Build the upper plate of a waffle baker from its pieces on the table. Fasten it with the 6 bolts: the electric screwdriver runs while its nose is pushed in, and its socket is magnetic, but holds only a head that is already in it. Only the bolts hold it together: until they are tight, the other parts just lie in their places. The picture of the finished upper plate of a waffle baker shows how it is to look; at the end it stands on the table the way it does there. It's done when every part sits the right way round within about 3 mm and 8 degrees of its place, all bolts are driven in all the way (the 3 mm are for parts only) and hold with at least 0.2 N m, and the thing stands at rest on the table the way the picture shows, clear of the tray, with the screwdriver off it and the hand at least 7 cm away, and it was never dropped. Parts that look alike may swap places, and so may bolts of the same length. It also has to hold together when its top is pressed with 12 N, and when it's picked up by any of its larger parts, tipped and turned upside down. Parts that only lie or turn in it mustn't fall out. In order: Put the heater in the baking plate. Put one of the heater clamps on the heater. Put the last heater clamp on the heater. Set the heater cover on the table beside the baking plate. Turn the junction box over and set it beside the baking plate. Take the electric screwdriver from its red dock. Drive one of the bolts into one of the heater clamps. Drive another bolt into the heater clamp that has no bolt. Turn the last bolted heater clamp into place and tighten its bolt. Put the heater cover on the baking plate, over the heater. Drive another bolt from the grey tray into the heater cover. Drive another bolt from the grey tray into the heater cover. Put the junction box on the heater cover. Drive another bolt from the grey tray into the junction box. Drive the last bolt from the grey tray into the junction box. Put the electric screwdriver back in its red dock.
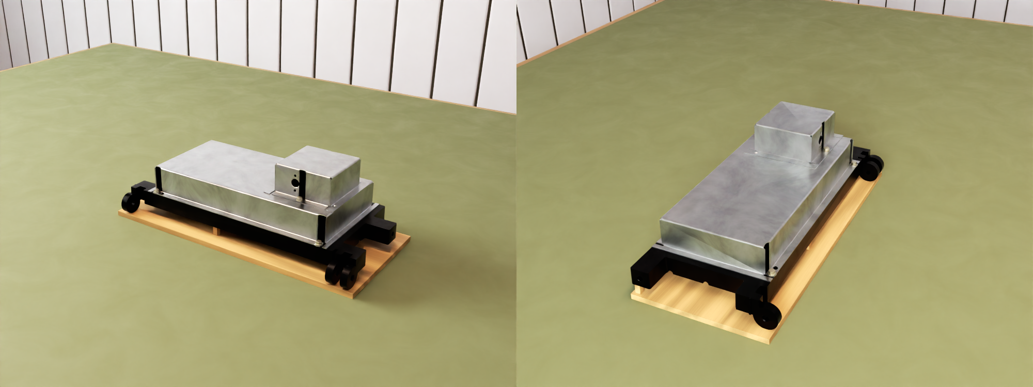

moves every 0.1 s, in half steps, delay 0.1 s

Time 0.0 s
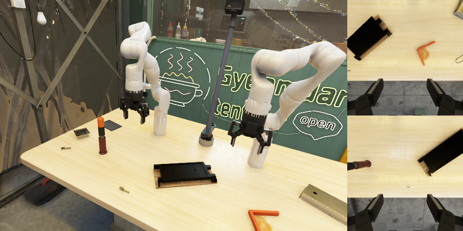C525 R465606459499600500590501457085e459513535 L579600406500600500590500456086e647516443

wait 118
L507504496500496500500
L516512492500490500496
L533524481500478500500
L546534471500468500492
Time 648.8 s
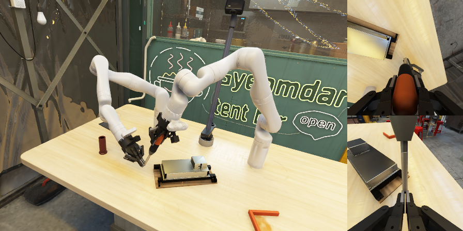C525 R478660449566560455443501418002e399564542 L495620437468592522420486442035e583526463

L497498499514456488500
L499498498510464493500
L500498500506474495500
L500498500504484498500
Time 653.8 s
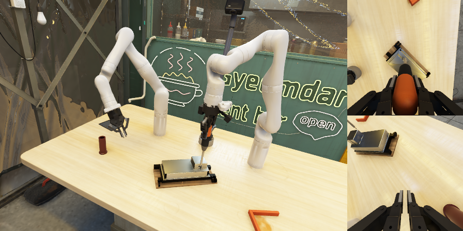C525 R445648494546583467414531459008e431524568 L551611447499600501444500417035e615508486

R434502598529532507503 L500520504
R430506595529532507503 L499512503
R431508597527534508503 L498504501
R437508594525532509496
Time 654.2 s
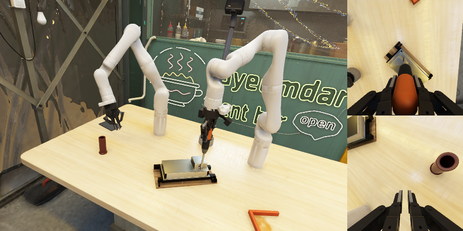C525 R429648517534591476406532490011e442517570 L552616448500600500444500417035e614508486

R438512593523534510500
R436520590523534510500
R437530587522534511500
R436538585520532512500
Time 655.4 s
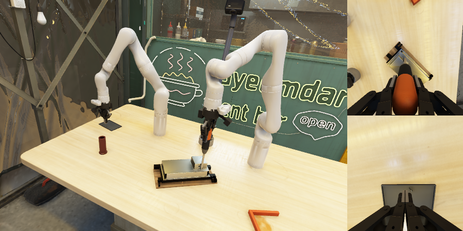C525 R394669568503600499421503561000e435522572 L552616448500600500444500417035e614508486

R493522508
R496514500501500502500
hold
hold
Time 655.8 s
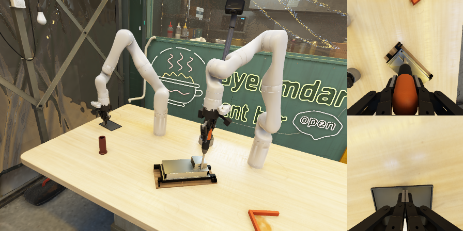C525 R393673570501600500422501563000e431524572 L552616448500600500444500417035e614508486

hold
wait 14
R500502500
R499504498
R501506497
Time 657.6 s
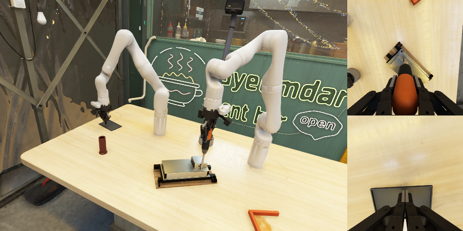C525 R392673570501600500422501563000e431524572 L552616448500600500444500417035e614508486

R499506498
hold
R500504500
R502506499
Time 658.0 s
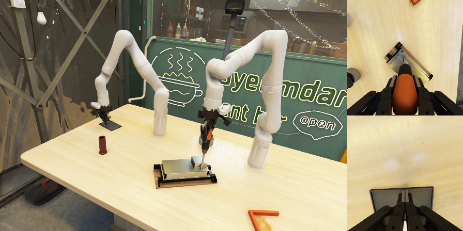C525 R392674570501600500422501563000e430525572 L552616448500600500444500417035e614508486

R502508499
R500506500
R498506501
R500508500
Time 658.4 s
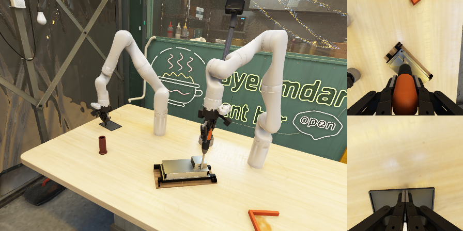C525 R392675570501600500422501563000e429526572 L552616448500600500444500417035e614508486

R502500499
hold
hold
hold
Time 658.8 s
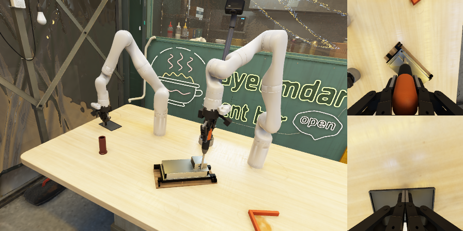C525 R392675570501600500422501563000e429526572 L552616448500600500444500417035e614508486

hold
hold
hold
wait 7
R501500502 L499498503
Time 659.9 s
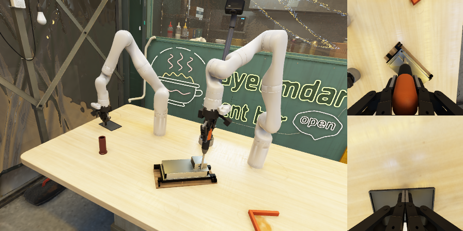C525 R392675570501600500422501563000e429526572 L552616448500600500444500417035e614508486

R503500505
R504500507 L498500505
R506502508 L501502506
R507502510 L499504507
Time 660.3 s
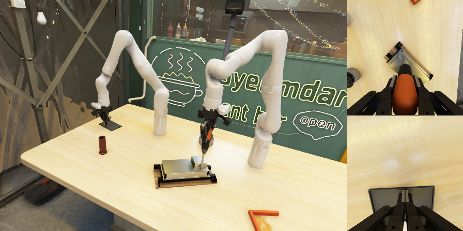C525 R393675571501600500422501563000e429525572 L552616449500600500444500417035e614508486

R511502512 L500502504
R512502514 L499500503
R514502513
R514502513 L498500501
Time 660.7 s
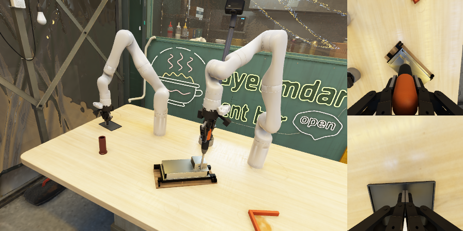C525 R395675573501600500422501563000e430525574 L552617450500600500444500417035e614508486

R514502513
R511502512
R508502511500500500514
R507500510
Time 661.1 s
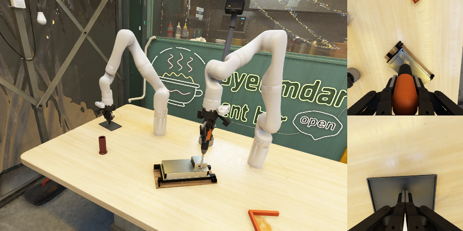C525 R397675576501600500422501563000e431524576 L552617450500600500444500417035e614508486

R505500506500500500506
R502498504
hold
R498496501
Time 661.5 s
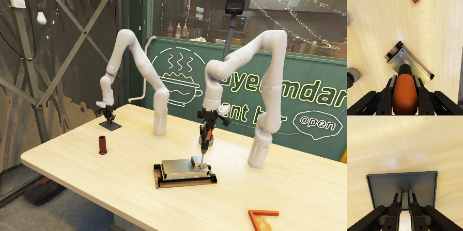C525 R399675577501600500422501563012e432524577 L552617450500600500444500417035e614508486

R500496500
R500488500
R500482500
R499476498
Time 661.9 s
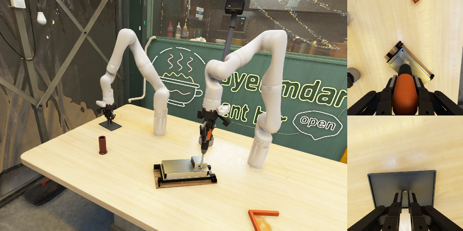C525 R398673577501600500422501563012e433523577 L552617450500600500444500417035e614508486

R500476500
R498478501
R501484502
hold
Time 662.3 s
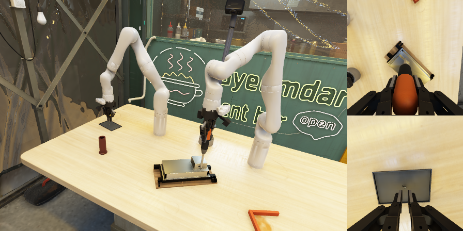C525 R399669577501600500422501563012e437521577 L552617450500600500444500417035e614508486

hold
R500500500
hold
hold
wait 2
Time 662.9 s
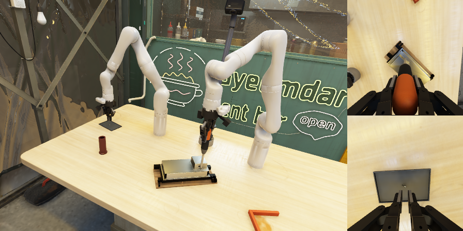C525 R398668577501600500422501563012e438520576 L552617450500600500444500417035e614508486

hold
hold
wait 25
L500500500
L499502498
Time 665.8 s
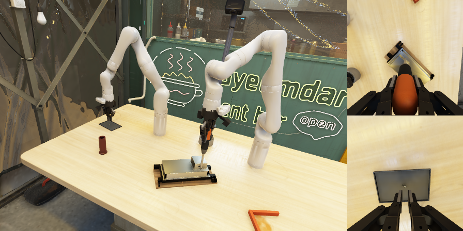C525 R398668577501600500422501563012e438520576 L552617450500600500444500417035e614508486

L499504498
hold
L502502499
L502502499
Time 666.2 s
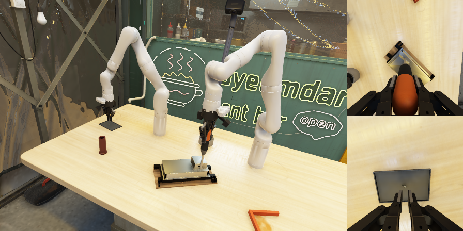C525 R398668577501600500422501563012e438520576 L552618450500600500444500417035e613508486

L501504502
L501504502
L500504500
L500498500
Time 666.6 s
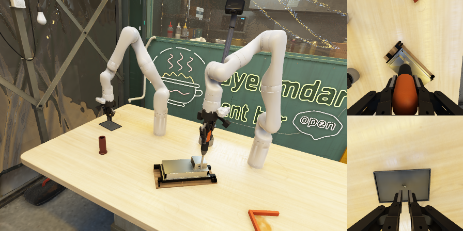C525 R398668577501600500422501563012e438520576 L552619450500600500444500417035e613508486

hold
hold
hold
hold
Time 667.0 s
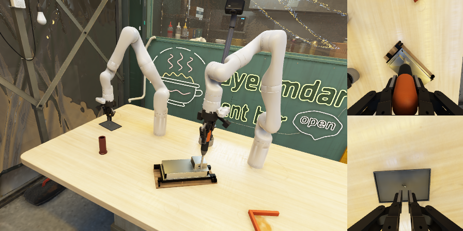C525 R398668577501600500422501563012e438520576 L552619450500600500444500417035e613508486

hold
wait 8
L503504501
L503506501
L504508500
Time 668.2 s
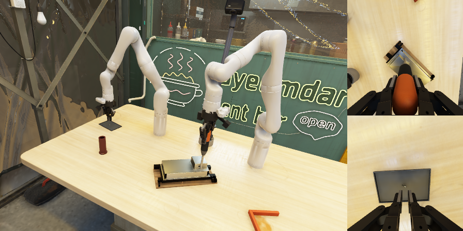C525 R398668577501600500422501563012e438520576 L552619450500600500444500417035e613508486

L503510501
L503510501
L504510503
hold
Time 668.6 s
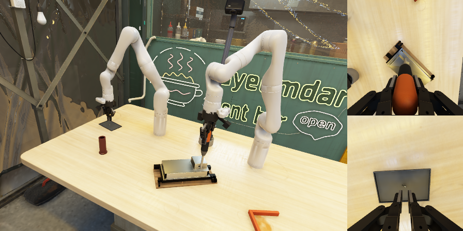C525 R398668577501600500422501563012e438520576 L552620450499600500444500417035e614508486

L504510503
L503512501
hold
L505512502
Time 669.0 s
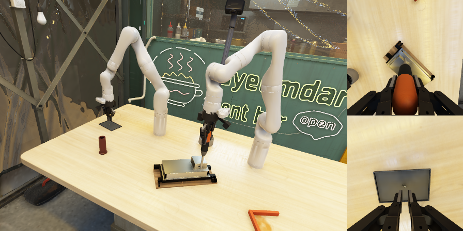C525 R398668577501600500422501563012e438520576 L552620450499600500444499417035e614508486

L505512502
hold
hold
L505514502
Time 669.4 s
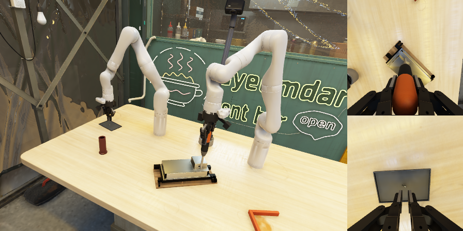C525 R398668577501600500422501563012e438520576 L552621450499600500444499417035e614508486

hold
L505514502
hold
L504516503
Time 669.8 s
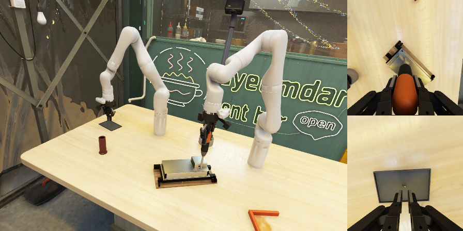C525 R398668577501600500422501563012e438520576 L552621450499600500444499417035e614508486

hold
hold
L505514502
hold
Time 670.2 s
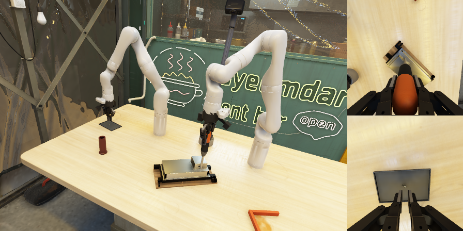C525 R398668577501600500422501563012e438520576 L552621450499600500444499417035e614508486

hold
hold
hold
L505514502
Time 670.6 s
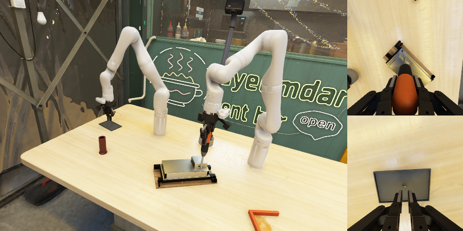C525 R398668577501600500422501563012e438520576 L552621450499600500444499417035e614508486

hold
hold
L504514503
hold
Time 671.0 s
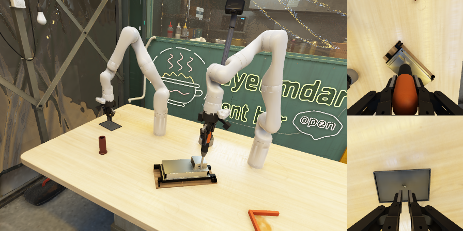C525 R398668577501600500422501563012e438520576 L552621450499600500444499417035e614508486

hold
hold
hold
L505514502
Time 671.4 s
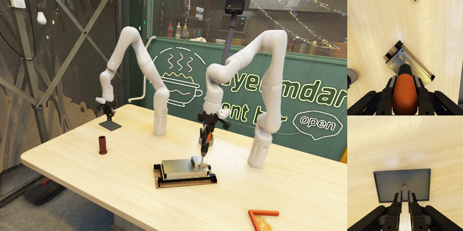C525 R398668577501600500422501563012e438520576 L552621450499600500445499417035e614508486

hold
hold
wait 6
L503514501
hold
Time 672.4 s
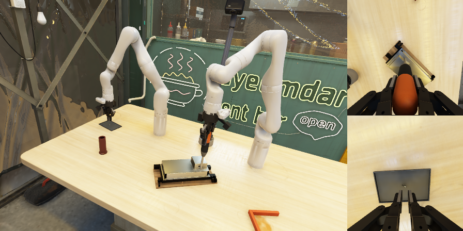C525 R398668577501600500422501563012e438520576 L552621450499600500444499417035e614508486

hold
L505514502
hold
hold
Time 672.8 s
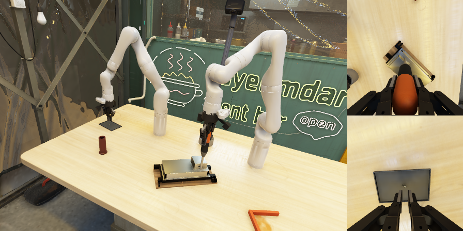C525 R398668577501600500422501563012e438520576 L552621450499600500444499417035e613508486

hold
hold
L505516502
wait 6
Le504502469
hold
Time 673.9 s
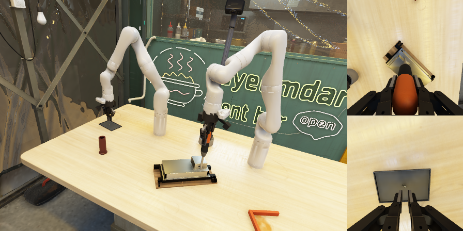C525 R398668577501600500422501563012e438520576 L552621450499600500444499417035e614508486

hold
hold
hold
hold
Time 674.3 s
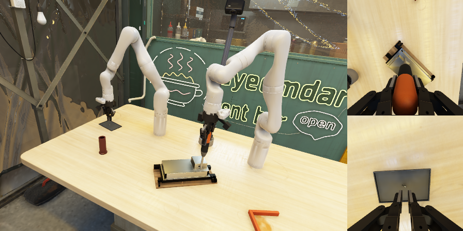C525 R398668577501600500422501563012e438520576 L552621450499600500444499417035e615508483

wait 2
R504496503 L504514503
R511488512 L504512503
R520476521 L503506501
R527468526 L503498501
R529466525 L503486501
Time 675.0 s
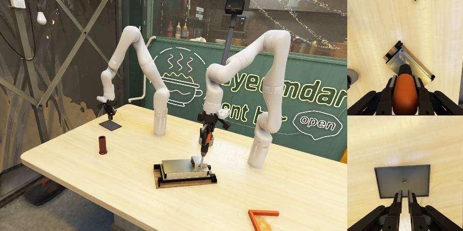C525 R400666579501600500422501563012e441518577 L552621450499600500444499417035e615508483

R526470525 L503474501
R518478518 L504460498
L498454496
R503498501 L499460494
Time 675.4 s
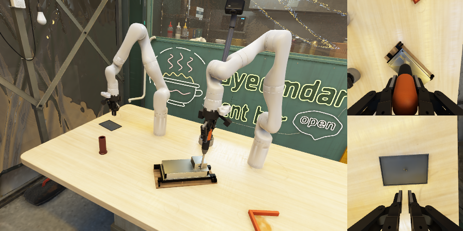C525 R406659585500600500422500563012e450514579 L553616450500600500444500417035e617507483

L499470494
L500480496
hold
L500494500
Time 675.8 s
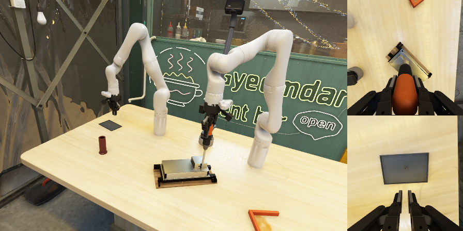C525 R406659585501600500422501563012e450514579 L553610449501600500444500417035e618507483

hold
hold
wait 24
R500502500500506500500
R499504498500516500500
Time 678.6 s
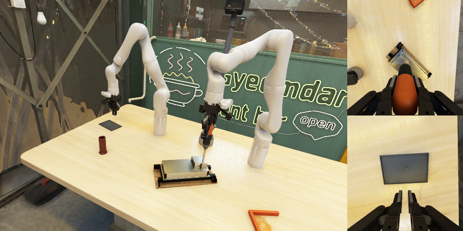C525 R406659585501600500422501563012e450514579 L553610449500600500444500417035e618507483

R497506495500526500500
R496508493500536500500
R494510492500548500500
R493512490500556500500
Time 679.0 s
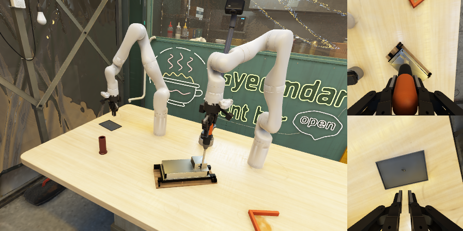C525 R405660584501600500438501579012e449515577 L553610449500600500444500417035e618507483

R493514488500558500500
R494514489500558500500
R494512489500558500500
R494512489500558500500
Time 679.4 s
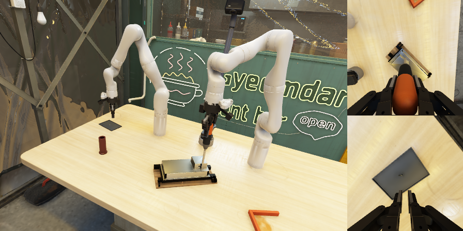C525 R403663582501600499476501597012e444516572 L553610449500600500444500417035e618507483

R493512488500558500500
R493512488500558500500
R493512488500558500500
R494512489500560500500
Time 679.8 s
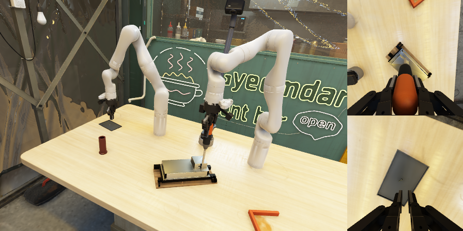C525 R402665579501600499519501598012e441518567 L553610449500600500444500417035e618507483

R494512489500560500500
R494512489500558500497
R493514488502558499500
R494514489502558499500
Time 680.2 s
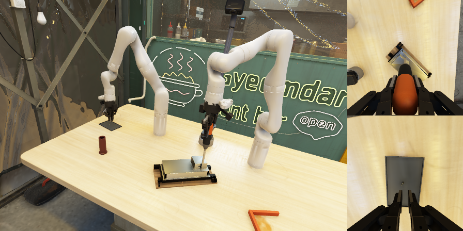C525 R400668577500600498559501580010e437520561 L553610449500600500444500417035e618507483

R494512489501552502500
R494508492501544502500
R496506493500532500500
R497506495500522500500
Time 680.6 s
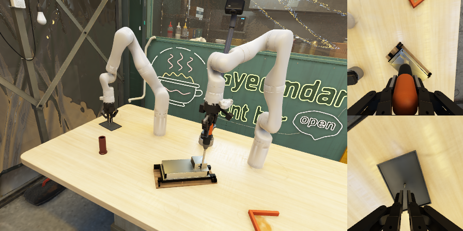C525 R399670575499600499584501554008e434522555 L553610449500600500444500417035e618507483

R498504496500512500500
hold
hold
hold
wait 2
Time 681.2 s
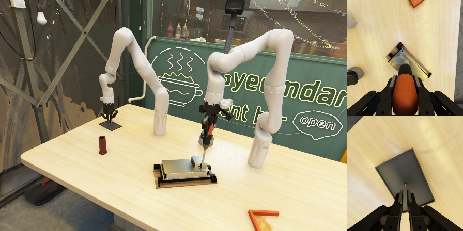C525 R399671575499600499588501548008e433523554 L553610449500600500444500417035e618507483

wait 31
R498502501
R499504503
R499510503
R501514502
R500518500
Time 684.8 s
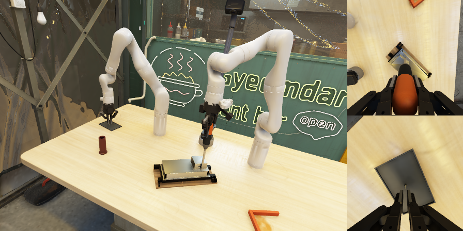C525 R398672575499600499588501548008e432523554 L553610449500600500444500417035e618507483

R501518502
R501516502
R500512500
R499508498
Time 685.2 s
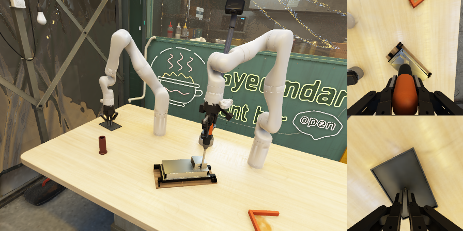C525 R398676575500600499588501548008e429525555 L553610449500600500444500417035e618507483

hold
R502502499
R502504499
hold
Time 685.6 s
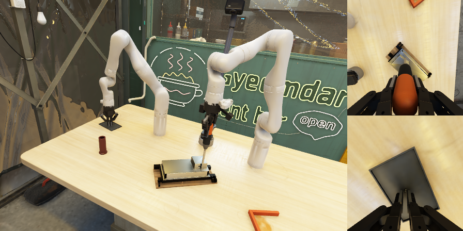C525 R398677575499600499588501548008e428526555 L553610449500600500444500417035e618507483

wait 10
R500502500500500500492
hold
hold
hold
